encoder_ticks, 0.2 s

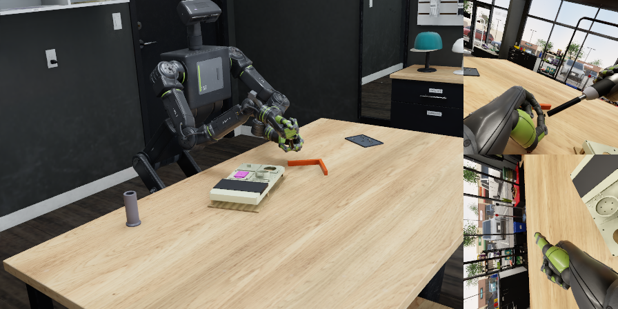R joints 40 15 -18 89 3 -53 151, 718 -197 219, 88 47 13, 43 -61 -67, 0, tips 66 95 80, 22 34 71, 5 29 65, -11 29 65, -28 40 72. L joints 52 6 -80 80 -26 -67 148, 607 -99 66, 67 -59 -46, -73 -64 -24, 0, tips 18 -39 106, 19 -52 108, 7 -44 68, -10 -42 60, -22 -40 54. Torso joints 338. Base. Camera 1712 -1724 731, -62 71 -32, 76 64 -6
2506,2216,1840,3056,2079,1445,3769,0,66,95,80,22,34,71,5,29,65,-11,29,65,-28,40,72,2635,2111,1133,2960,1755,1285,3737,0,18,-39,106,19,-52,108,7,-44,68,-10,-42,60,-22,-40,54,338,0,0,2048

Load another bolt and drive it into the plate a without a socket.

2508,2217,1840,3057,2082,1440,3768,0,64,96,80,22,37,65,5,34,59,-11,31,61,-28,40,71,2636,2106,1135,2957,1755,1284,3735,0,19,-42,104,20,-50,107,7,-44,68,-10,-42,60,-21,-40,54,338,0,0,2048
